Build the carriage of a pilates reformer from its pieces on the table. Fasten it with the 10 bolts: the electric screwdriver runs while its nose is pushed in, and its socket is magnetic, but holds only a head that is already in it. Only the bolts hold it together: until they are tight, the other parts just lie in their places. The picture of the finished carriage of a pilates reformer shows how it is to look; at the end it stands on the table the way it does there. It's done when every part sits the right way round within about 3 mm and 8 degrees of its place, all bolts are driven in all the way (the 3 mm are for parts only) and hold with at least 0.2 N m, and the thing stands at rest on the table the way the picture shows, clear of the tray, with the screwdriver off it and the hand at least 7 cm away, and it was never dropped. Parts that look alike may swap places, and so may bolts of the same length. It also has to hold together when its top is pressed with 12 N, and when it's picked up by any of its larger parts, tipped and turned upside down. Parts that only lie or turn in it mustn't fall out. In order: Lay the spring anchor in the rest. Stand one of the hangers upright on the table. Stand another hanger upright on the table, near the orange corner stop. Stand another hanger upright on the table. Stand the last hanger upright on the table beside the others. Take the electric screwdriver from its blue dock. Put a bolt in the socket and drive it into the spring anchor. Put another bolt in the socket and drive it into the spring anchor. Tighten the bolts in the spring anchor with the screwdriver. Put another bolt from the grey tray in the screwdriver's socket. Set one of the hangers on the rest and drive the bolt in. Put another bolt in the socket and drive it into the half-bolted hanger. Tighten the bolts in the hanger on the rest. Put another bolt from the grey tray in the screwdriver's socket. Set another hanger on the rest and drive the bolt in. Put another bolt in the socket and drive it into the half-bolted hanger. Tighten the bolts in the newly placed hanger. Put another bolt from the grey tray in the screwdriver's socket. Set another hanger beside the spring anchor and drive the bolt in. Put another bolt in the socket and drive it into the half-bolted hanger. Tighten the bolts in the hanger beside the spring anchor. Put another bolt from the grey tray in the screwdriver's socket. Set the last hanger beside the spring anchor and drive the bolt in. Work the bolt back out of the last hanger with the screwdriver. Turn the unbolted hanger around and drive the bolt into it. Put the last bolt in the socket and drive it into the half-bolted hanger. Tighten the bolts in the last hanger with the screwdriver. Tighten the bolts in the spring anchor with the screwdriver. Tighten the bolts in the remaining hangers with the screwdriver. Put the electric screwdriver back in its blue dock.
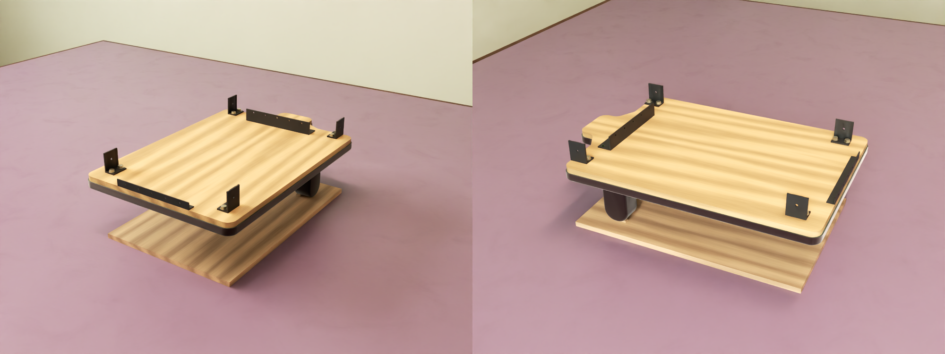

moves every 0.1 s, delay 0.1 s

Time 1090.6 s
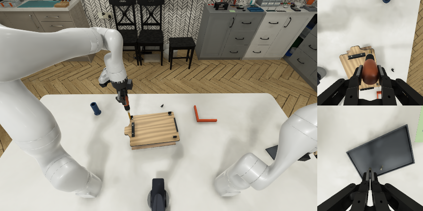C550 R672696320499600500599501488002e633549325 L458640373501600501508499600034e431531305

hold
hold
hold
hold
hold
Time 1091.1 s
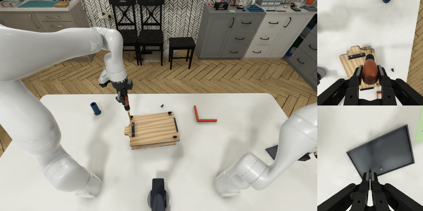C550 R672696320499600500599501488002e633549325 L458640373501600501508499600034e431531305

hold
hold
L500503500
L501507500
L501509500
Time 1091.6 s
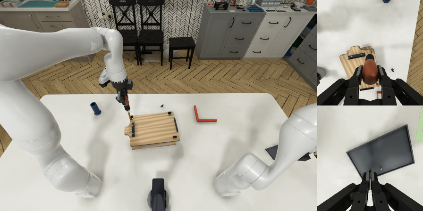C550 R672696320499600500599501488002e633549325 L458640373501600501508499600034e431531305

hold
L500506499
L500506499
hold
L500507500
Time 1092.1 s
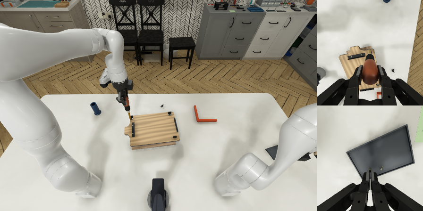C550 R672696320499600500599501488002e633549325 L458641373500600500507500600034e432531306

hold
L500507499
L500508499
hold
L500504500
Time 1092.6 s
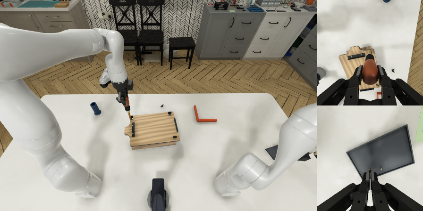C550 R672696320499600500599501488002e633549325 L458642373500600500507500600034e432531306

L500499500
L500496500
L501498500
hold
hold
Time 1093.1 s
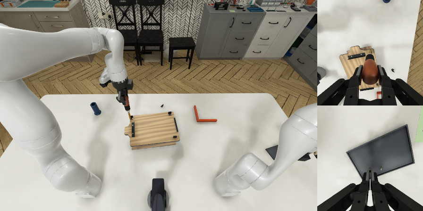C550 R672696320499600500599501488002e633549325 L458641373500600500507500600034e432531306

hold
hold
hold
hold
hold
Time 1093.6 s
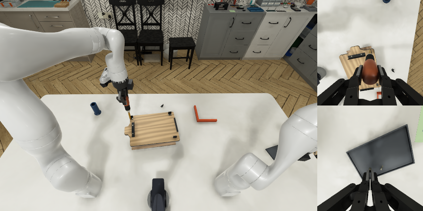C550 R672696320499600500599501488002e633549325 L459641373500600500508500600034e432531306

hold
hold
hold
hold
hold
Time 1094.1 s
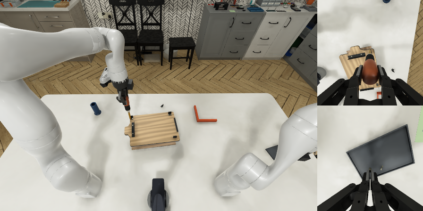C550 R672696320499600500599501488002e633549325 L459641373500600500508500600034e432531306

hold
hold
hold
hold
hold
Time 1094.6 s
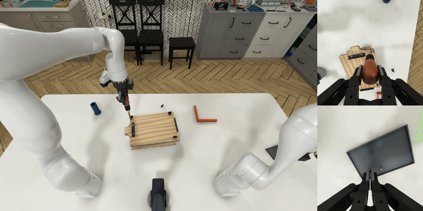C550 R672696320499600500599501488002e633549325 L459641373500600500508500600034e432531306

hold
hold
hold
hold
hold
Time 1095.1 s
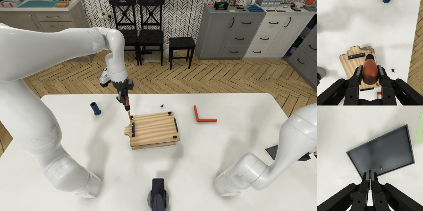C550 R672696320499600500599501488002e633549325 L459641373500600500508500600034e432531306

hold
hold
hold
hold
hold
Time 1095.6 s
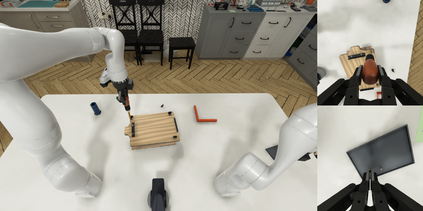C550 R672696320499600500599501488002e633549325 L459641373500600500508500600034e432531306

hold
L500501500
L500505500
L500507500
hold
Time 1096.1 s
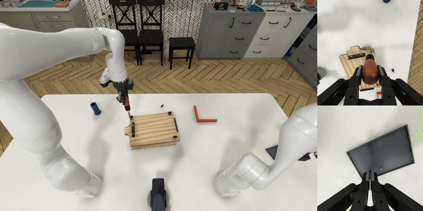C550 R672696320499600500599501488002e633549325 L459641373500600500508500600034e432531306

L500503500
L499500500
L499498500
L500498500
L500498500
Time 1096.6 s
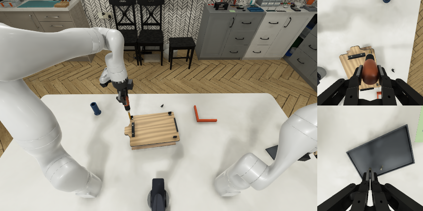C550 R672696320499600500599501488002e633549325 L459641374500600500508500600034e432531306

L500498500501500500500
hold
hold
hold
hold
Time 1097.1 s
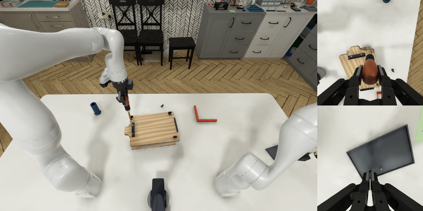C550 R672696320499600500599501488002e633549325 L458641373500600500507500600034e431531305

hold
hold
hold
hold
hold
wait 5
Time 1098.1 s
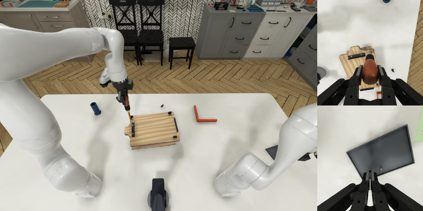C550 R672696320499600500599501488002e633549325 L458641373500600500507500600034e432531306

hold
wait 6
L500500501
L501504500
L501506500
hold
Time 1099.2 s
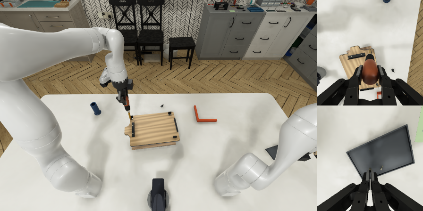C550 R672696320499600500599501488002e633549325 L459641374500600500507500600034e432531306

L500503499
L499500499
L499498499
L500499500
L500498500
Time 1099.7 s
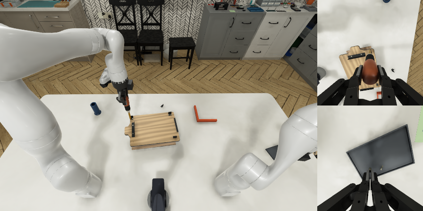C550 R672696320499600500599501488002e633549325 L459641373500600500507499600034e431531305

hold
hold
hold
hold
hold
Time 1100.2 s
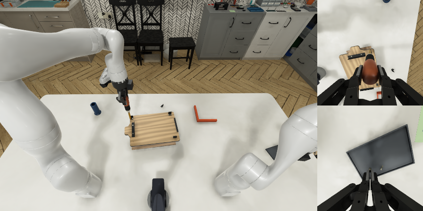C550 R672696320499600500599501488002e633549325 L459641373500600501507499600034e431531305

hold
hold
hold
hold
hold
